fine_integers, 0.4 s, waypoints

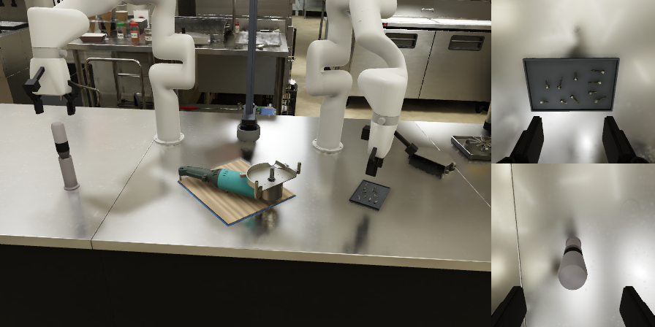R 448 -562 264, 19 1 -98, 0 -100 -1, 89. L 416 415 113, -1 0 -100, 87 -50 -1, 60. Camera 1468 48 674, -88 -3 -48, -5 100 3
44804,-56194,26421,-31211,58,-2940,8855,41596,41510,11275,-27144,-15742,59,5967

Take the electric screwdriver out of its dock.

45632,-56093,18449,-31208,51,-2930,6159,41593,41515,11281,-27143,-15742,58,5967
